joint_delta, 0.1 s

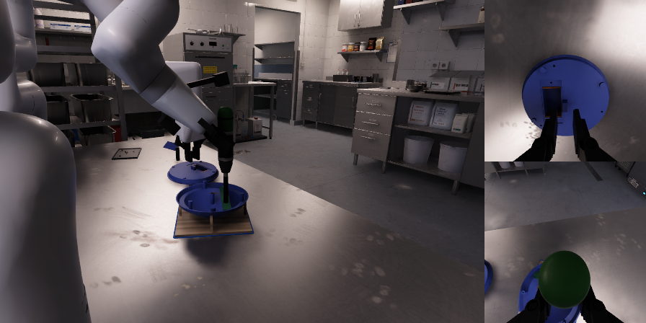R joints 75 -14 -20 145 -68 51 -67, 401 -59 200, 70 -15 -70, -21 -98 0, 33. L joints 24 6 -15 137 -3 35 -65, 486 266 80, 3 6 -100, -97 -22 -4, 22. Camera 101 -587 343, 54 79 -30, 83 -56 1

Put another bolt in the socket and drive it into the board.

R499497501502497498503468 L500500500500500500500501
